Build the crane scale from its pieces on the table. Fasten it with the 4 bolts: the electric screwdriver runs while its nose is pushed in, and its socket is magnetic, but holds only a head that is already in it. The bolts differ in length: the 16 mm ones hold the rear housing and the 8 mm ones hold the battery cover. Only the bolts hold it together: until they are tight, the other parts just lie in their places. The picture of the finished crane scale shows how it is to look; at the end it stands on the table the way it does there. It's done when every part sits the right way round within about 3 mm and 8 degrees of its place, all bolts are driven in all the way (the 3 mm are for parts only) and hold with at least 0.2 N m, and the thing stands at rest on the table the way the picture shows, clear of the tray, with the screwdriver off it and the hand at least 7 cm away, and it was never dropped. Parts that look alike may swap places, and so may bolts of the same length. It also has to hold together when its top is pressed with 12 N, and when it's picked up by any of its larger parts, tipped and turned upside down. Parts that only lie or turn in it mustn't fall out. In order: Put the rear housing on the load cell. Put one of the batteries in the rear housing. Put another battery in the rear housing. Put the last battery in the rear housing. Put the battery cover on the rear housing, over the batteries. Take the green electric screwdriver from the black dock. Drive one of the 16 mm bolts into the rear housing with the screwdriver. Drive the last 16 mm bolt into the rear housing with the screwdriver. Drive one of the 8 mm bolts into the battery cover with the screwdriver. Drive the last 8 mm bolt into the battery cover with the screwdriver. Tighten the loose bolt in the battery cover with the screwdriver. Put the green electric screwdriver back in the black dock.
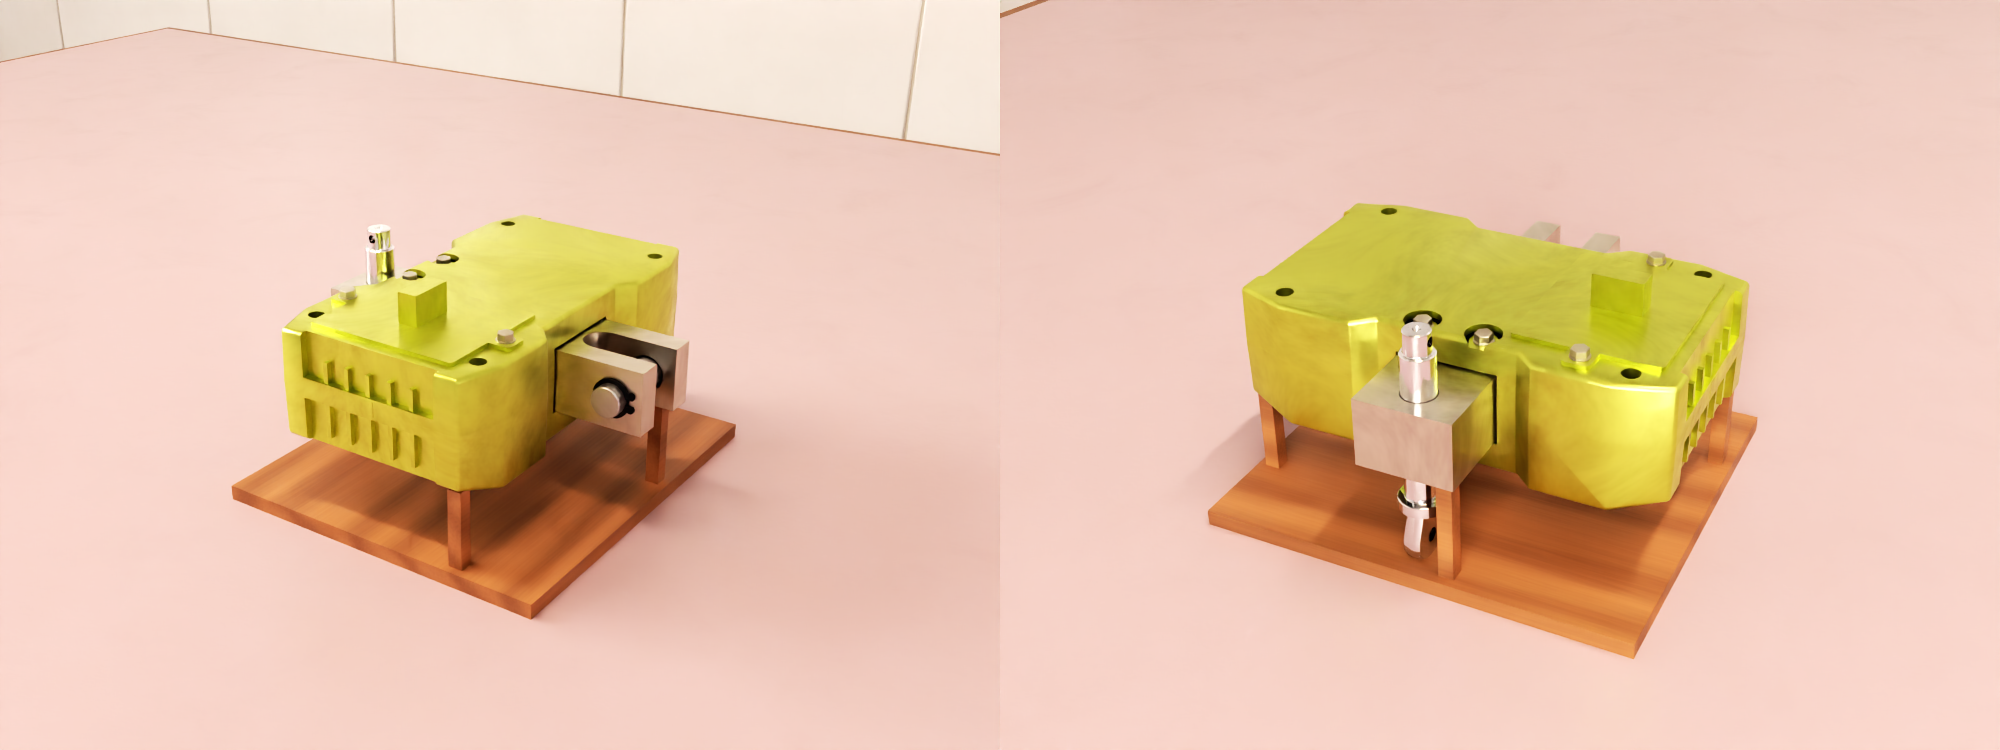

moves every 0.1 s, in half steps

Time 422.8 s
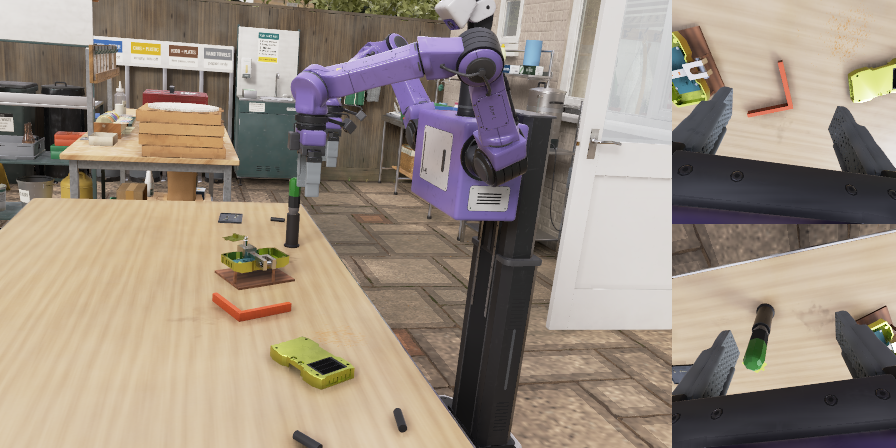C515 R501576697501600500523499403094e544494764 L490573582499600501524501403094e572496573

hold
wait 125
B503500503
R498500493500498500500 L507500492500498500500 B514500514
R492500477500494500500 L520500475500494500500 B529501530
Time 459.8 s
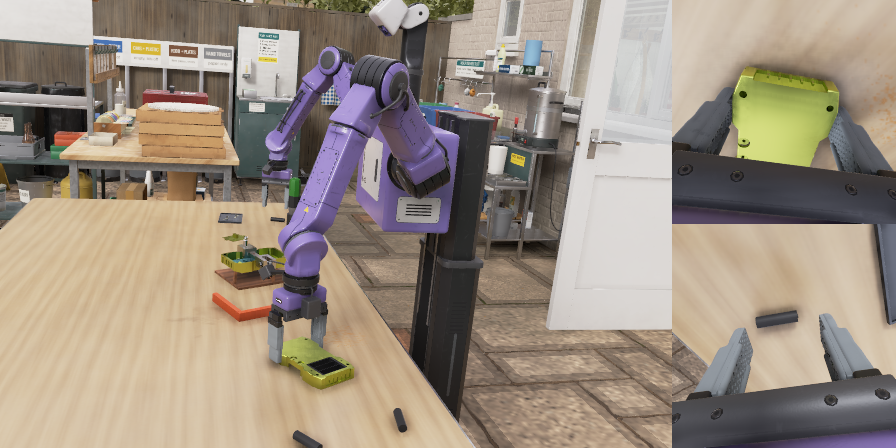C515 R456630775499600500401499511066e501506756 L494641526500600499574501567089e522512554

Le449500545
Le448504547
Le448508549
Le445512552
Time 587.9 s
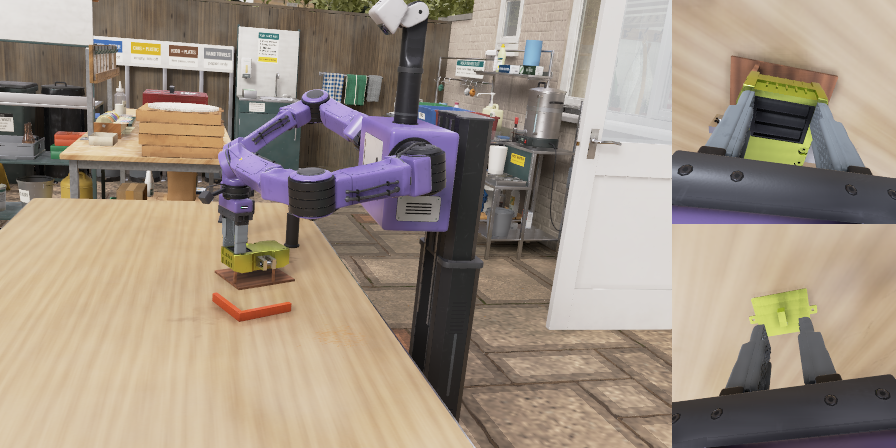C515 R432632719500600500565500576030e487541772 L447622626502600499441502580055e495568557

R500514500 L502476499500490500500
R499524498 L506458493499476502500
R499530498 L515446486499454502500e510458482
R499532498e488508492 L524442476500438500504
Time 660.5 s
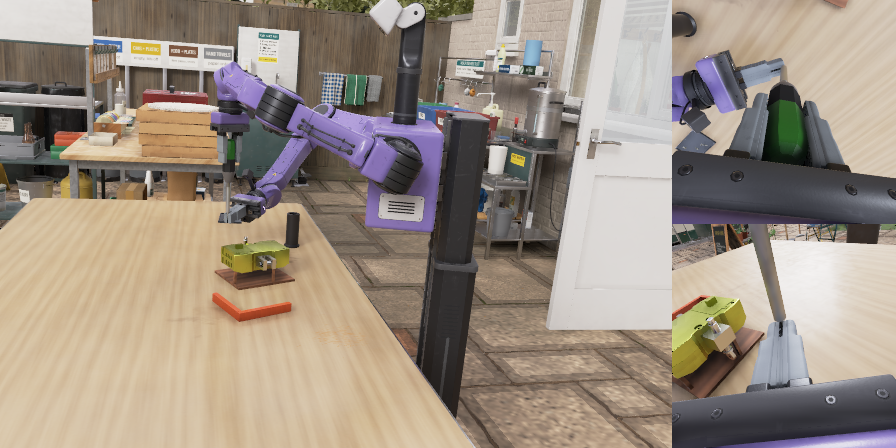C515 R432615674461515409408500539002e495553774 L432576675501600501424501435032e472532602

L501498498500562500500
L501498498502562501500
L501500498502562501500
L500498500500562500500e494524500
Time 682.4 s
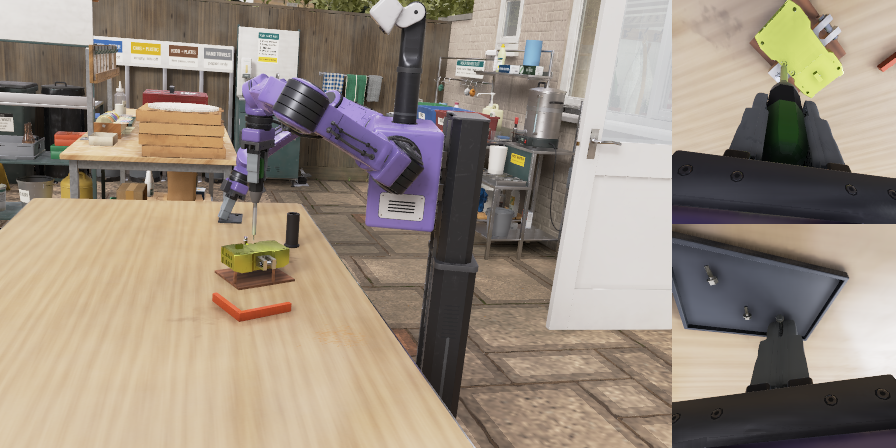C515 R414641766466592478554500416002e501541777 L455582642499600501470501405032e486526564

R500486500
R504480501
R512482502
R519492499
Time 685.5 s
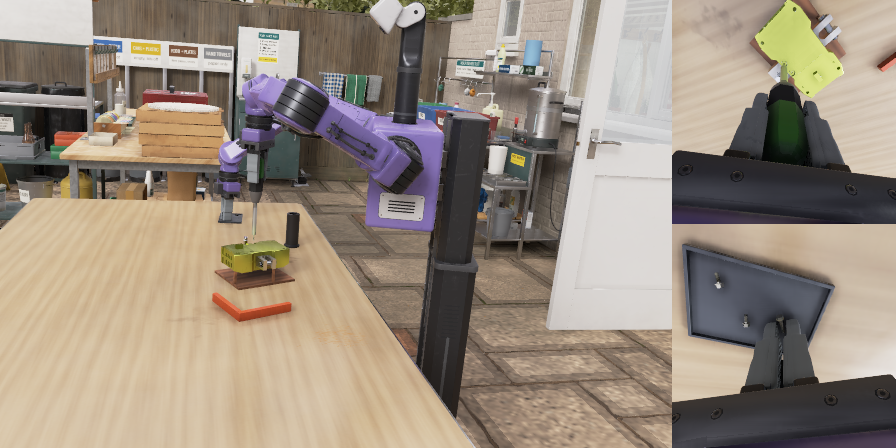C515 R418642766497600497554499416008e488539762 L455582642499600501470501405032e486526564

R500506500
hold
R501504498
hold
R500500500
hold
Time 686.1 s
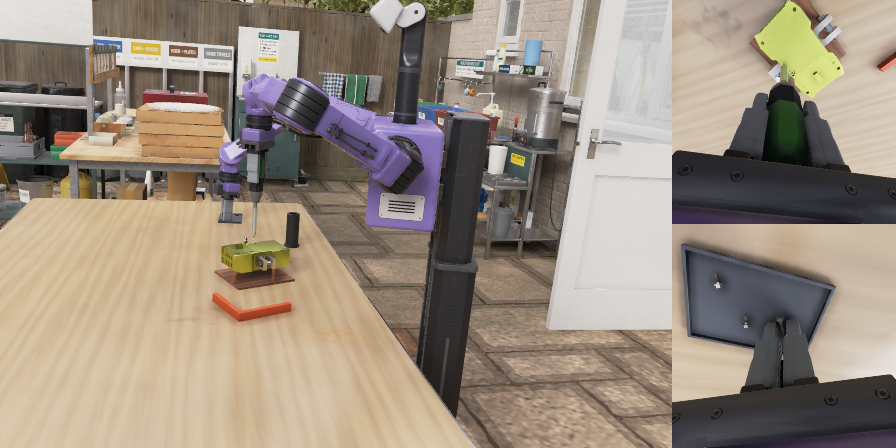C515 R418642766497600497554499416008e488539762 L455582642499600501470501405032e486526564

hold
hold
hold
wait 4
R500502500500500500497
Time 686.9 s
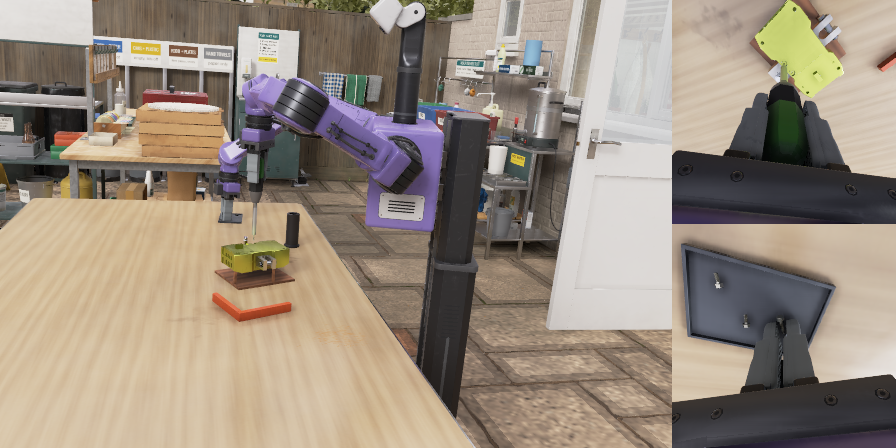C515 R418642766497600497554499416008e488539762 L455582642499600501470501405032e486526564

hold
hold
hold
hold
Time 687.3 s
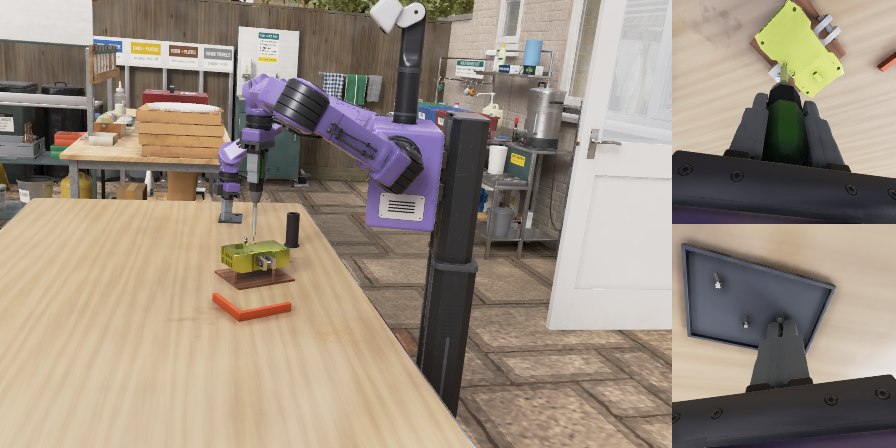C515 R418642766497600497554499416002e488540762 L455581642499600501470501405032e486526564

R502502499500500500497
hold
hold
R500502500500500500506
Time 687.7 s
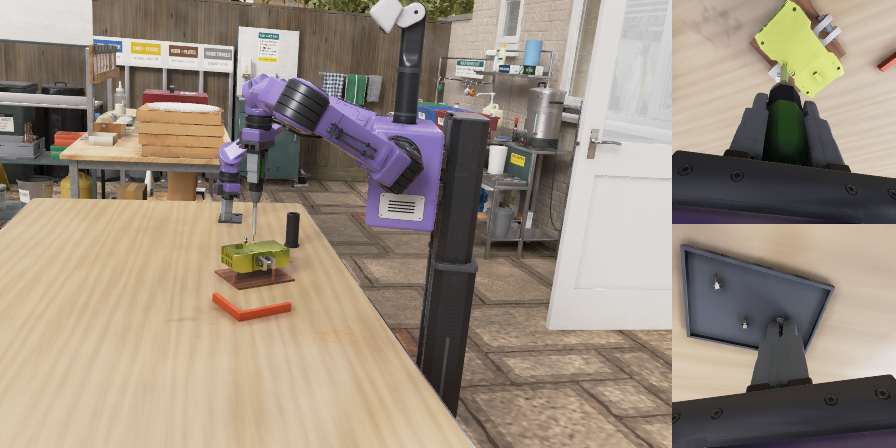C515 R418642766497600497554500416002e488539762 L455582642499600501470501405032e486526564

hold
hold
hold
hold
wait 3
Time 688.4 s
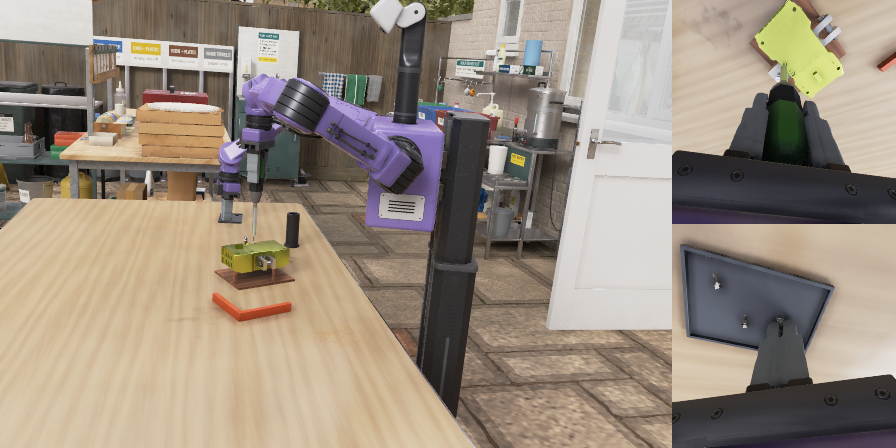C515 R418642766497600497554499416002e488539762 L455581642499600501470501405032e486526564

hold
hold
hold
hold
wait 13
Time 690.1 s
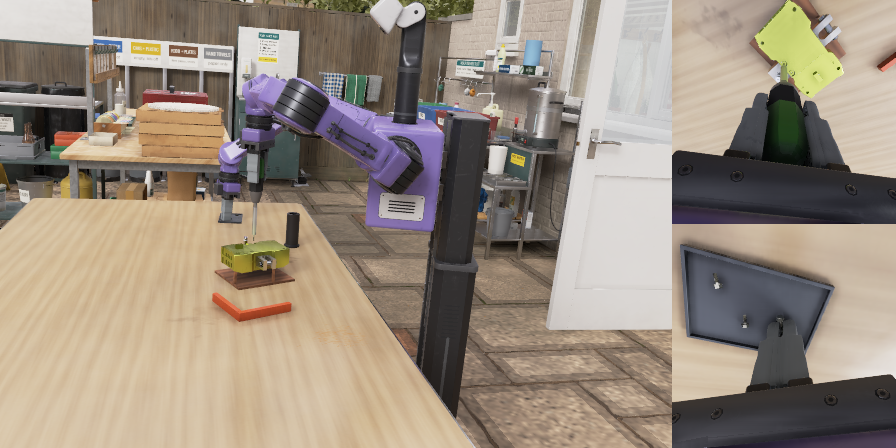C515 R418642766497600497554499416002e488539762 L455581642499600501470501405032e486526564

hold
hold
hold
hold
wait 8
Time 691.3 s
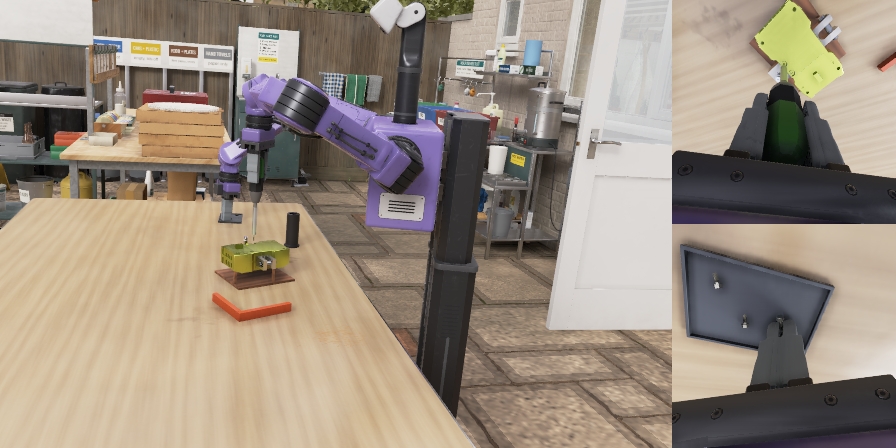C515 R418642766497600497554499416002e488539762 L455581642499600501470501405032e486526564

hold
hold
hold
hold
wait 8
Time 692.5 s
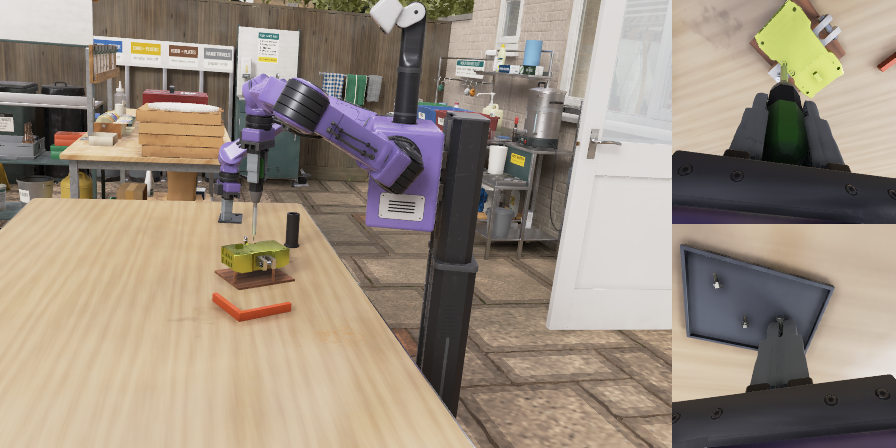C515 R418642766497600497554499416002e488539762 L455581642499600501470501405032e486526564

hold
hold
hold
hold
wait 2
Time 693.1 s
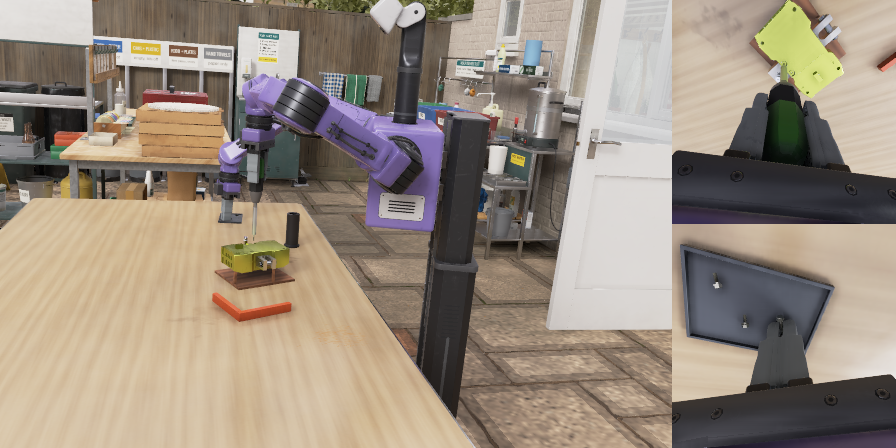C515 R418642766497600497554499416002e488539762 L455581642499600501470501405032e486526564

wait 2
L500500500
L502504501
L502506501
L502506501
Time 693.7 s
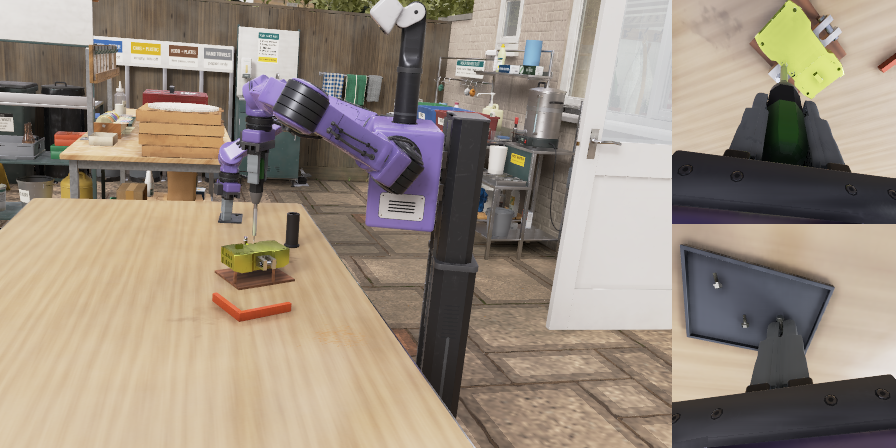C515 R418642766497600497554499416002e488539762 L456582642499600502470501405032e486526564

L500506500
L500506500
L500506500
L500504500
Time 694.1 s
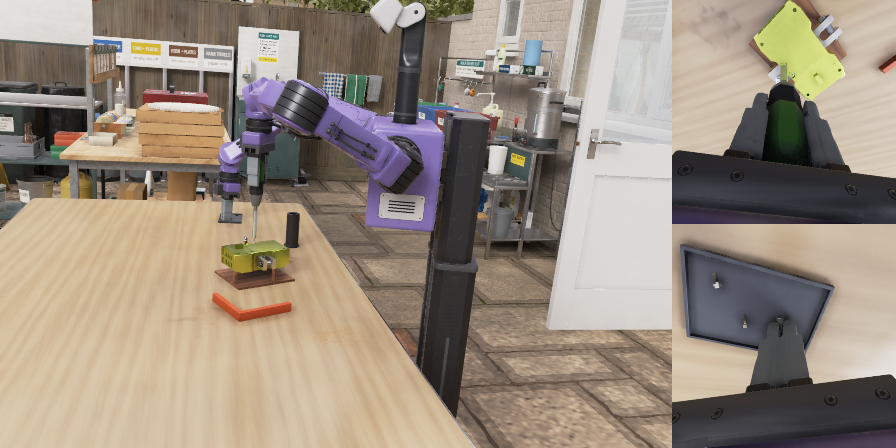C515 R418642766497600497554499416002e488539762 L456584642499600501470501405032e486527563

L500504500
L500504500
L502504501
L501504502
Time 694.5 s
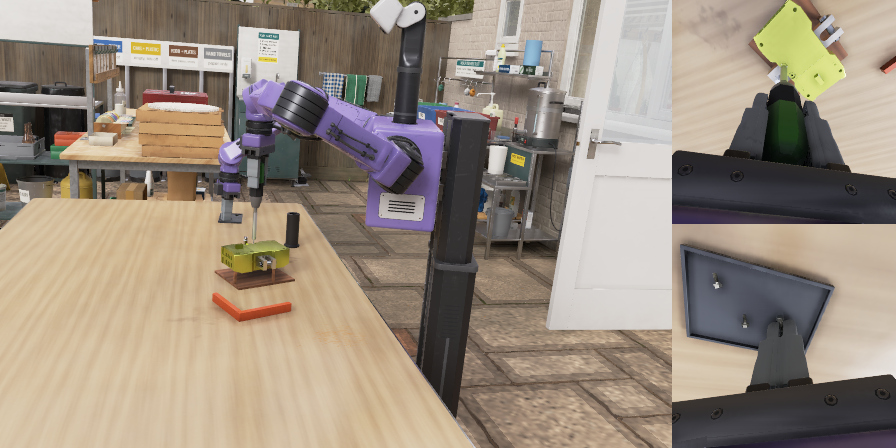C515 R418642766497600497554499416002e488539762 L456585642499600502470501405032e486527563

L501504502
L499506502
L500504500
L500504500
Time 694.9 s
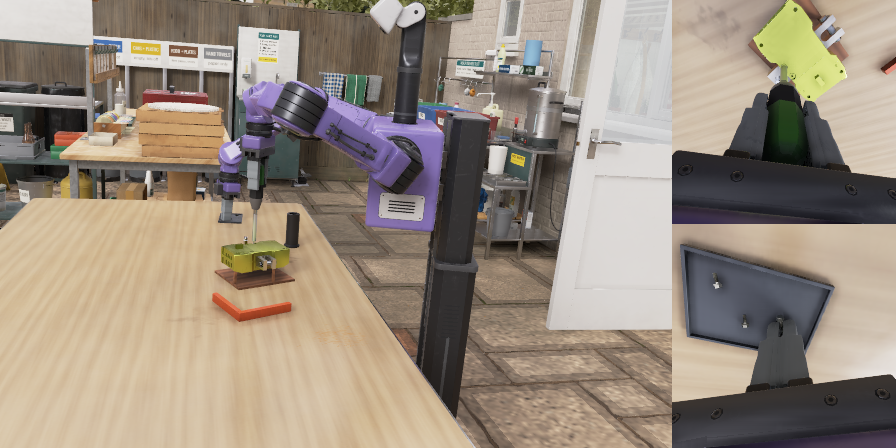C515 R418642766497600497554499416002e488539762 L456586642499600501470501405032e486527563

L502504501
L502502501
hold
hold
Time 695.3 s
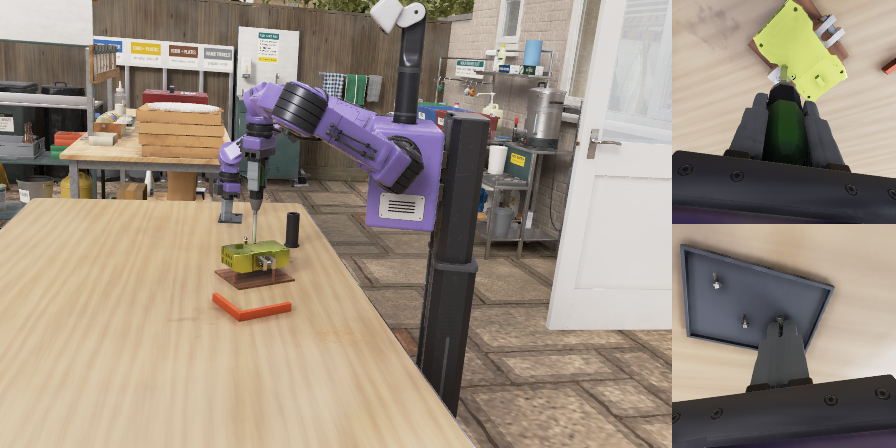C515 R418642766497600497554499416002e488539762 L456586642499600501470501405032e486528563

hold
hold
hold
hold
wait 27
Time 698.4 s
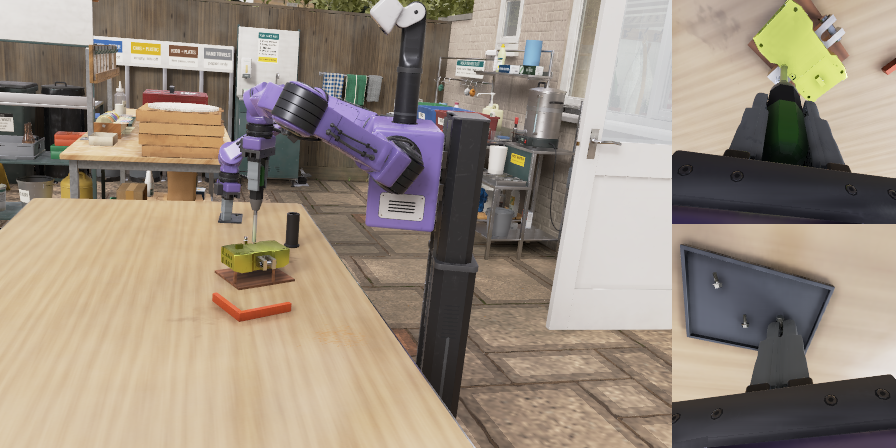C515 R418642766497600497554499416002e488539762 L456586642499600501470501405032e486528563

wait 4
R500502500499500502504
R500490500500502500500 L500502500
R502470499503508497500 L500506500
R509450484506524487500 L500510500
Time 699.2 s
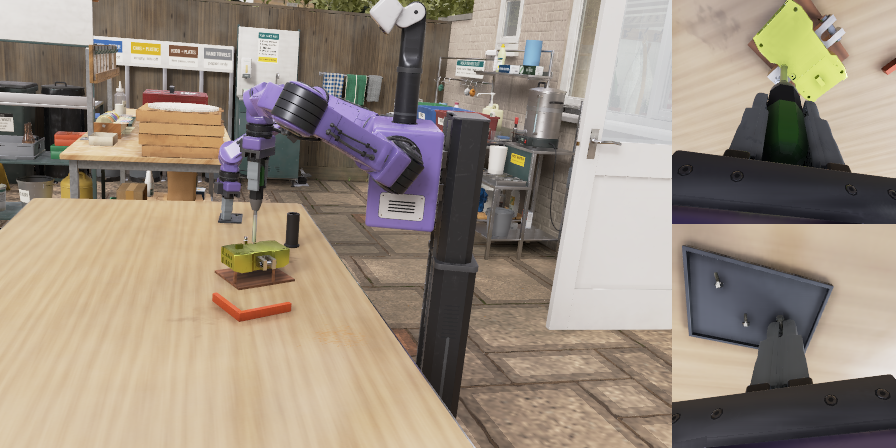C515 R418640766497600498553500415002e488538762 L456587643499600501470501405032e486528563

R521440458511542478500 L500512500
R528444433512556468500 L501510498
R532456422511564464500
R533470418508566461500 L501508498
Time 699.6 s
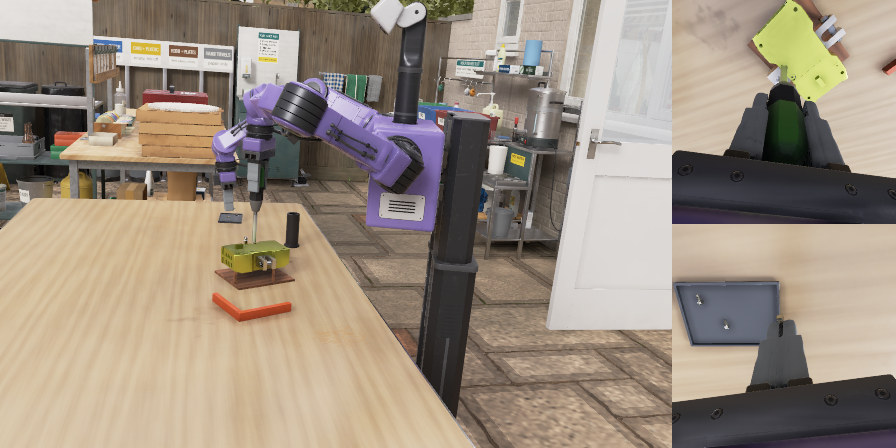C515 R422630756513599503524499403002e485531752 L456587642499600501470501404032e485528563

R533478418504568459500
R533482418500568458500 L502508501
R530484419496568459500 L499508502
R528484419491566462500
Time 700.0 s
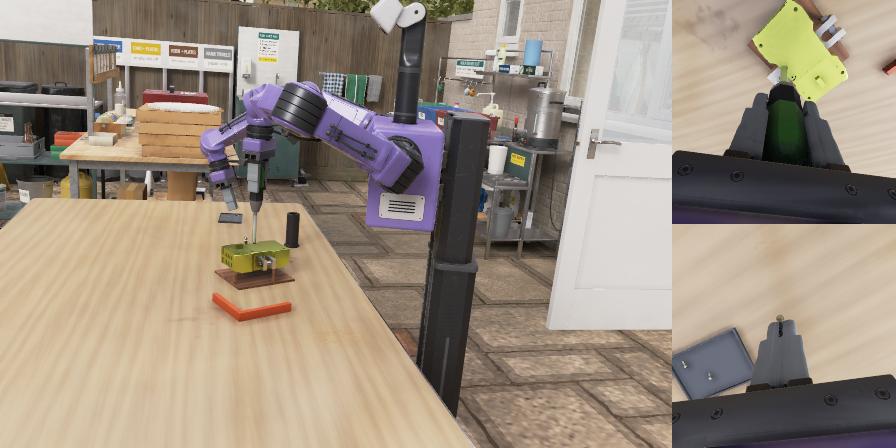C515 R428626741536593493482500402002e481535743 L456588642499600501470501404032e485528563

R527486418486566462500 L500508500
R527486418482568463500
R523486417477568464500
R520486418474568467500 L500508500
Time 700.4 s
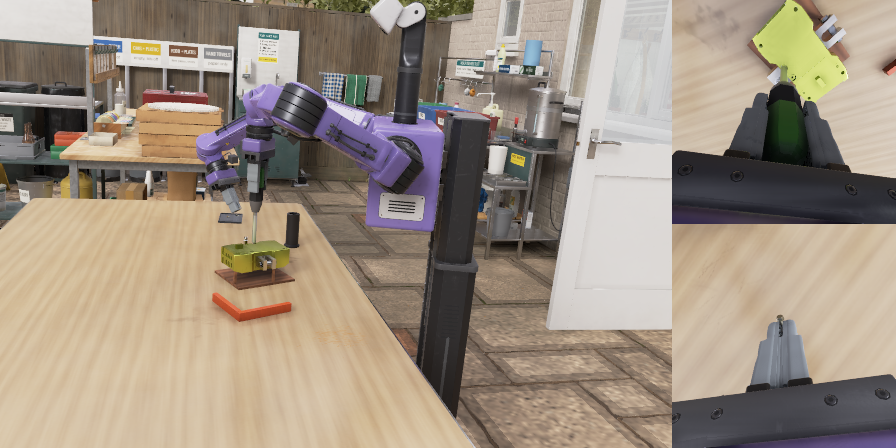C515 R432623726548582467444500417002e479539743 L456588642499600501470501404032e485528563

R518484418471568471500
R516484417468568474500 L500510500
R514480419467568478500
R512480418464568481500
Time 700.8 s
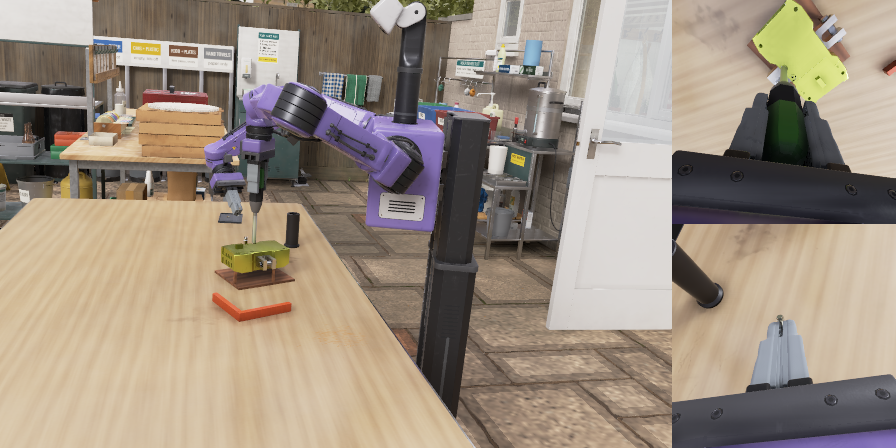C515 R435620711539565435415499448002e482537750 L456588642499600501470501404032e485528563

R509480419463568485500
R508482419462568489500
R504480416461568492500
R503482413459568496500 L500510500
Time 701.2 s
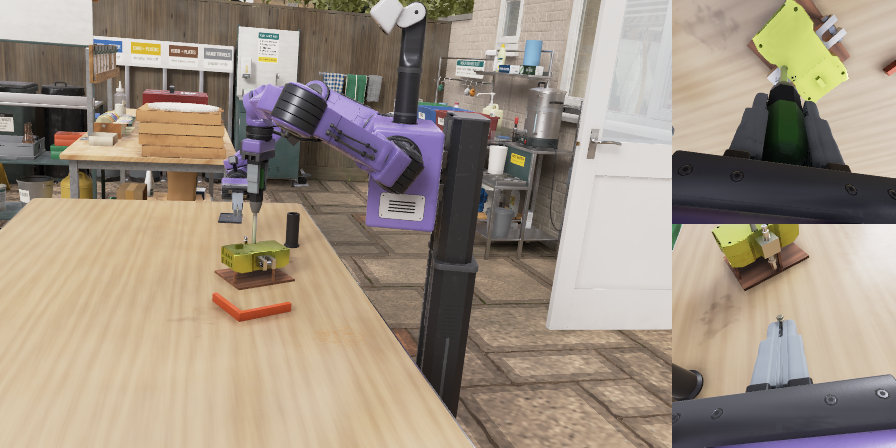C515 R436616696511545411401499487002e489534760 L456588642499600501470501404032e485528563

R500484410460568501500
R495488413463564504500
R489494417469558505500
R486500433475544505500
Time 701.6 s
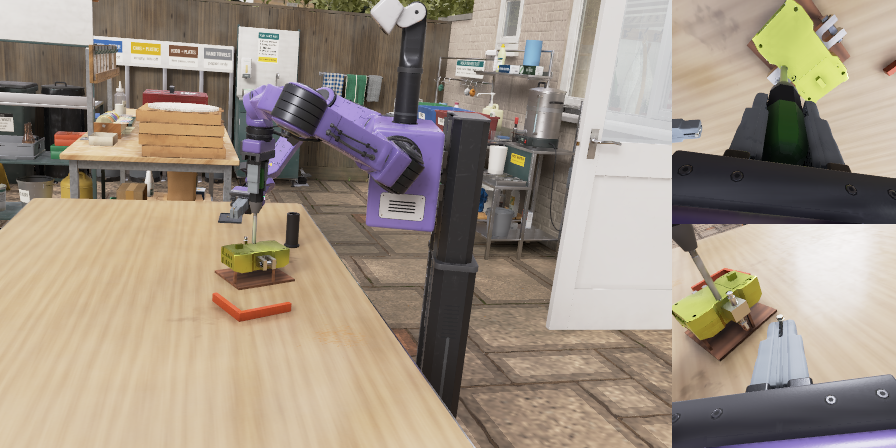C515 R435614681474523406404499526002e494541771 L456588643499600501470501404032e485528563

R484506449484530504500
R486508471491518502500 L500510500
R492506485
hold
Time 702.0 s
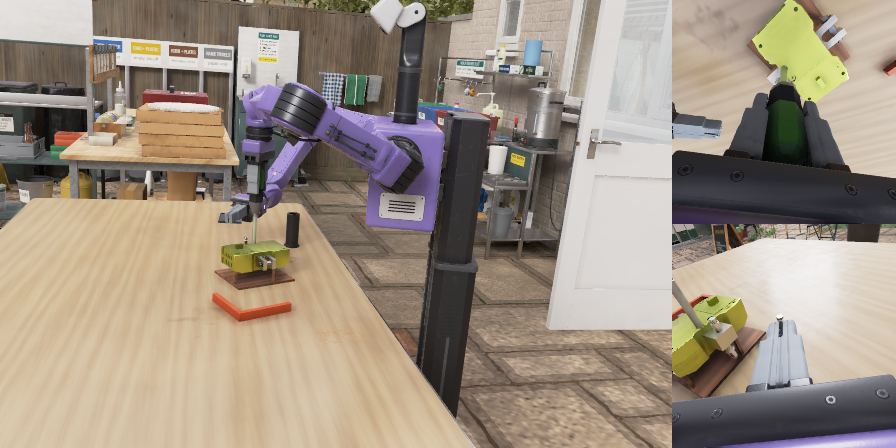C515 R433615674461516409408500540002e494550773 L456588643499600501470501404032e485528563

L500510500
hold
R498500499 L500510500
hold
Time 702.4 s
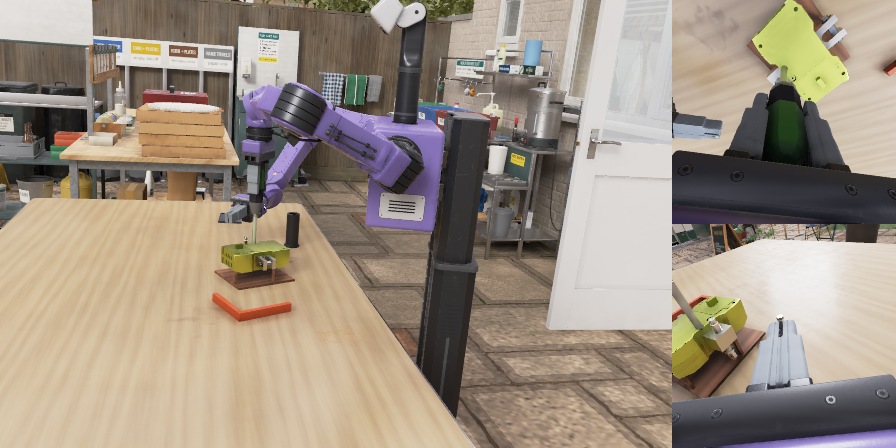C515 R433615674461516409408500540002e494551773 L456589643499600501470501404032e485528564

hold
L501510498
hold
hold
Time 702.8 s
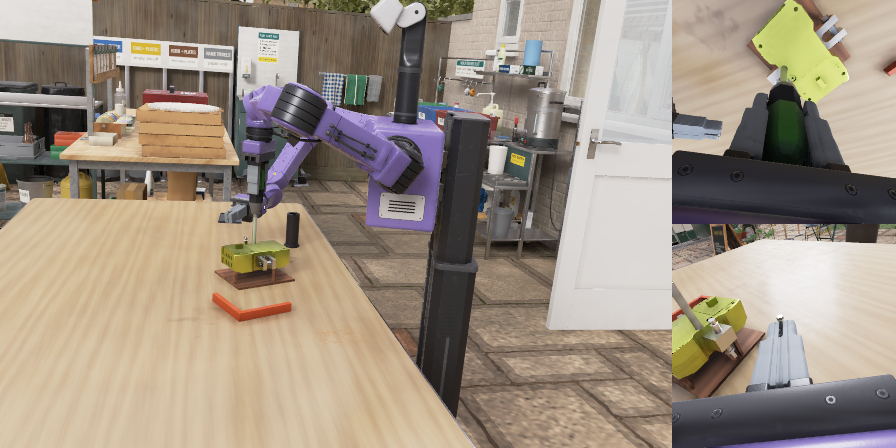C515 R433614674461516409408500540002e494551773 L456589642499600501470501404032e485528563

hold
hold
hold
L500508500
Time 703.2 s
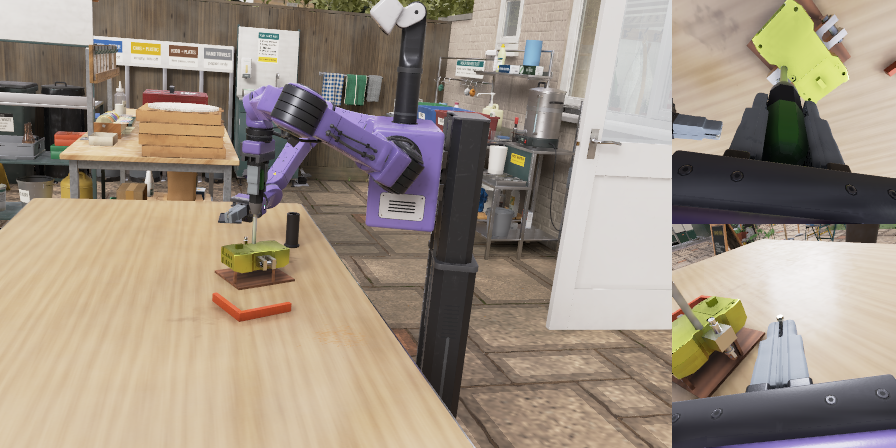C515 R433614674461516409408500540002e494551773 L456589642499600501470501404032e485528563

hold
hold
hold
hold
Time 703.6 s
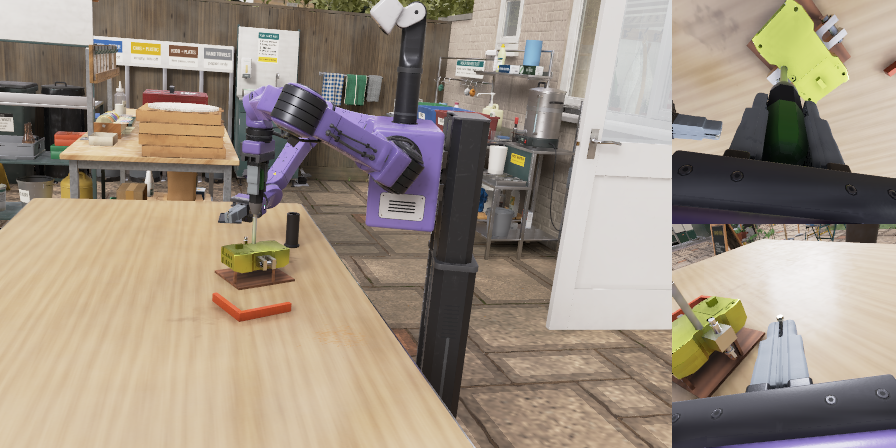C515 R433614674461516409408500540002e494551773 L456589642499600501470501404032e485528563

hold
hold
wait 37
L500502500
L502486501e501500498
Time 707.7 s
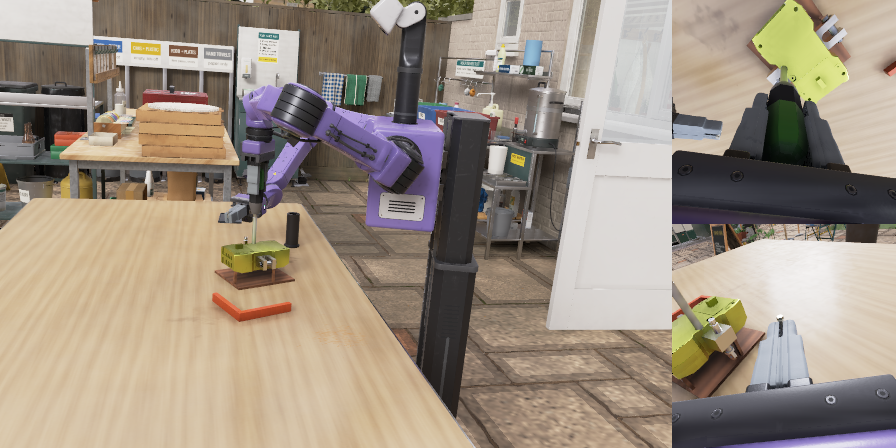C515 R432614674461516409408500540002e494551773 L456589642499600501470501404032e485528563

L499464504
L490444512
L477426527
L461428547e485470556
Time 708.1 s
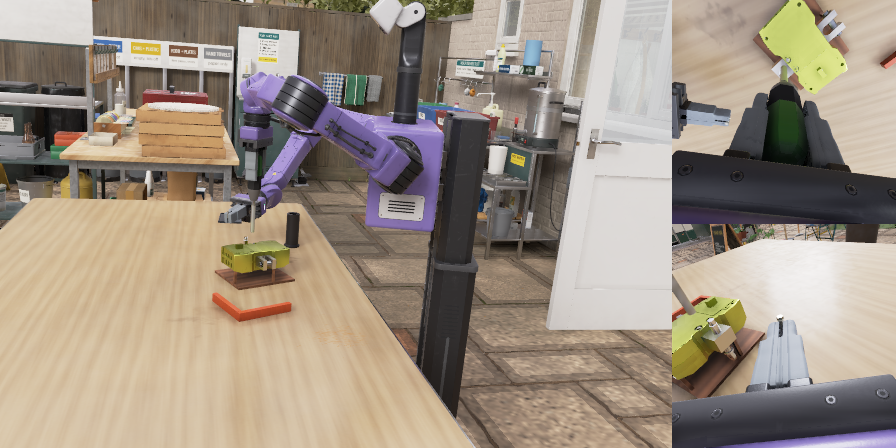C515 R432614674461516409408500540002e494551773 L453579645500600501470501405032e486525566

L447436566
L435448577
L432460580
L434470581e472498600
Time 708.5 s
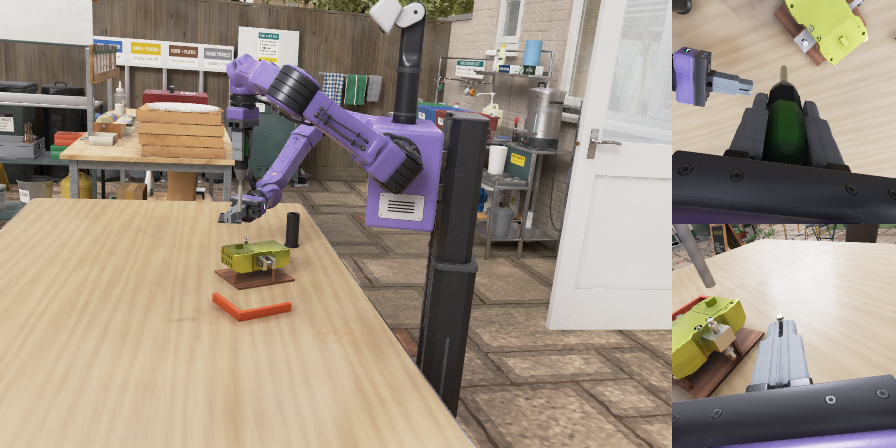C515 R432615674461516409408500540002e494551773 L442570659500600501470501405032e481520582

L437482577
L444500569
L455514553
L474526532
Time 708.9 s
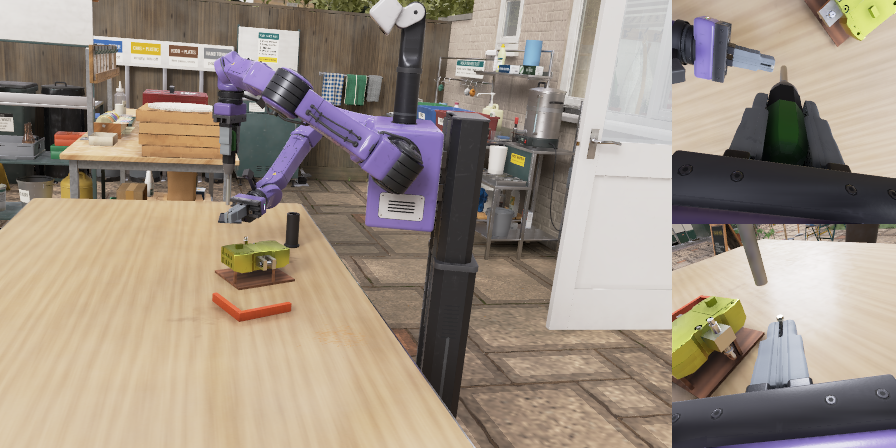C515 R432615674461516409408500540002e494551773 L432570671500600501470501405032e477522598

L488524513
L498516501
L501506498500500500500
hold
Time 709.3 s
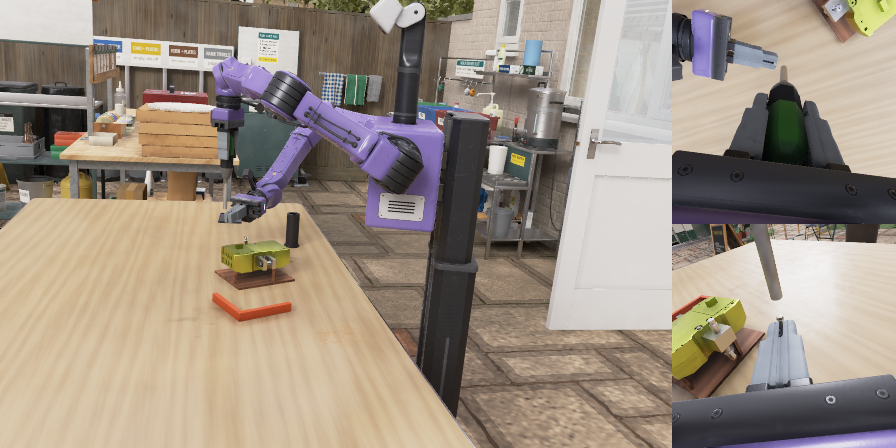C515 R432615674461516409408500540002e494551773 L431573671500600501470501405032e476524600

hold
hold
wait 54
L503498505
L505498512
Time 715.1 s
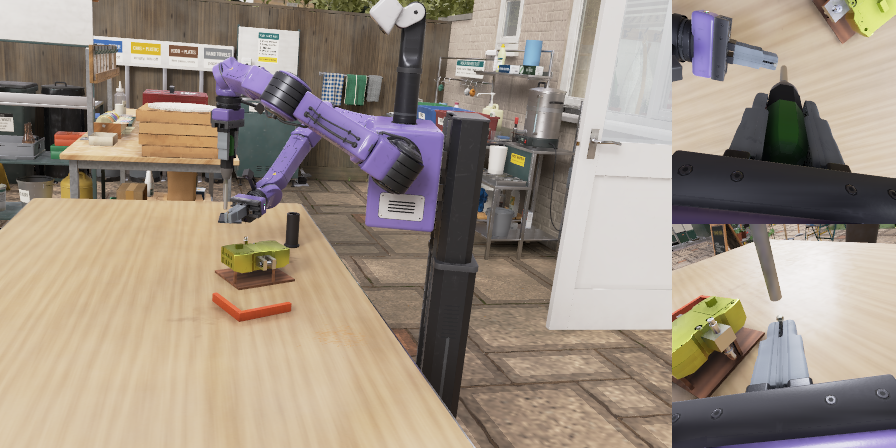C515 R432615674461516409408500540002e494551773 L431573672500600501470501405032e476524600

L507500517
L507502517e497506510
L507506512
L505510506
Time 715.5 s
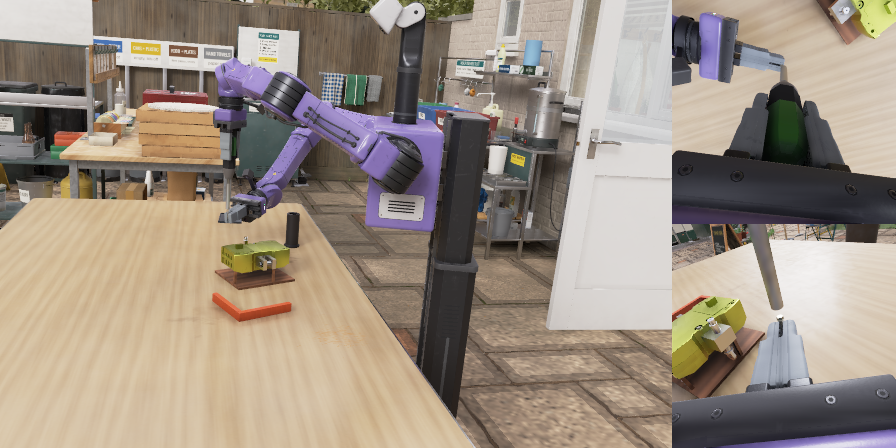C515 R432615674461516409408500540002e494551773 L433574675500600501470501405032e475525602

L502512501
L500510500
L500506500
hold
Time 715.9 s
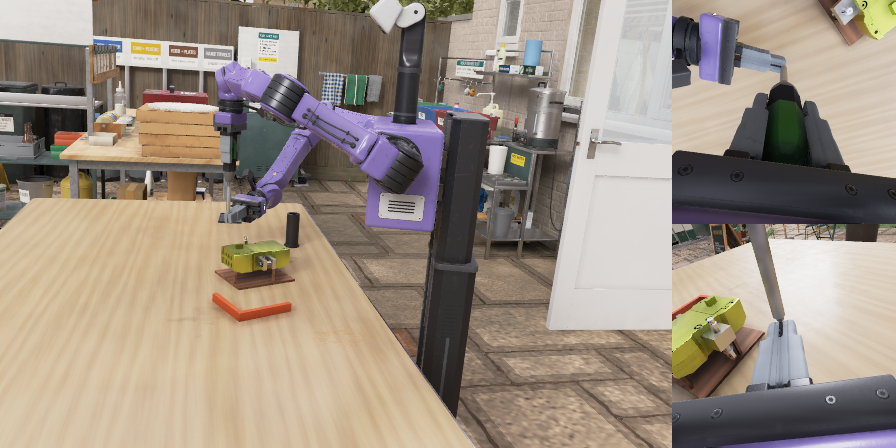C515 R432615674461516410408501540002e494551773 L433576675500600501470501404032e475525602

R500496500499500502500
hold
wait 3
L502502499500514500500
L502500499500536500500
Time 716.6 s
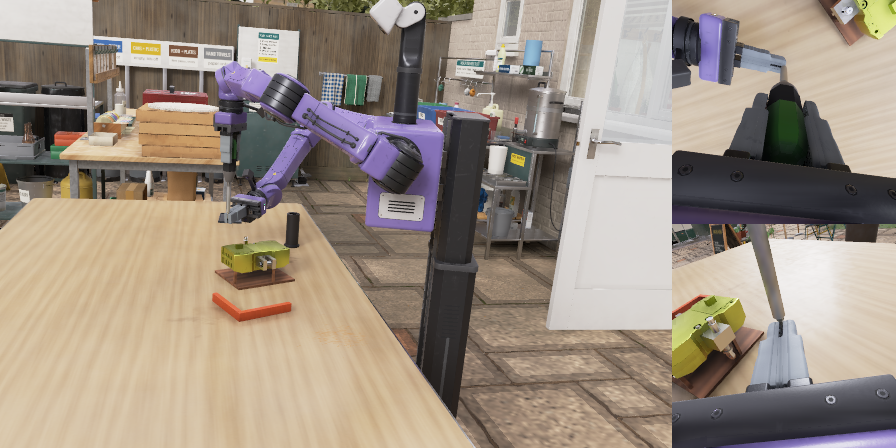C515 R432615674460516410408500540002e494551773 L433576675500600501469501405032e475525602

L502500499500554500500e489520495
L501500498500562500500
L500502500500562500500
L500502500500562500500
